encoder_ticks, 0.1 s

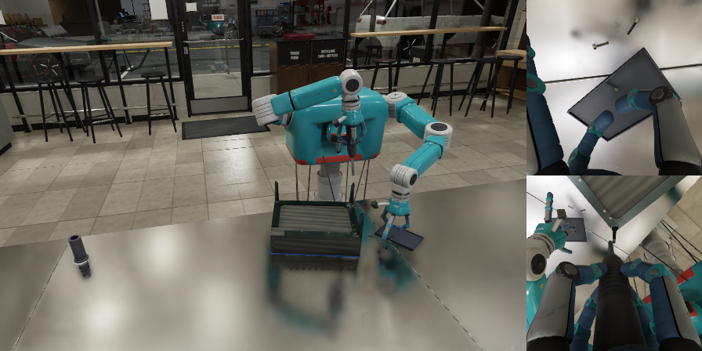R joints 102 43 -58 93 114 -102 -94, 412 -79 353, -8 13 -99, -99 14 9, 25, tips 0 -19 122, 19 0 123, 0 19 123, -19 0 122. L joints 83 23 -81 65 -93 79 -82, 535 65 49, 0 0 -100, -76 -65 0, 7, tips 0 11 111, 96 0 109, 0 -10 111, -96 0 109. Torso joints 392. Base. Camera 1484 -543 793, -89 12 -45, 15 99 -3
3210,2540,1385,3106,3341,886,984,25,0,-19,122,19,0,123,0,19,123,-19,0,122,2992,2307,1131,2782,990,2947,1119,7,0,11,111,96,0,109,0,-10,111,-96,0,109,392,0,0,2048

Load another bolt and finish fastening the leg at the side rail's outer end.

3230,2549,1355,3163,3337,887,960,10,0,6,107,-15,4,98,-2,-17,95,15,4,98,2998,2312,1134,2789,992,2952,1121,8,0,11,111,96,0,109,0,-11,111,-96,0,109,386,0,0,2048
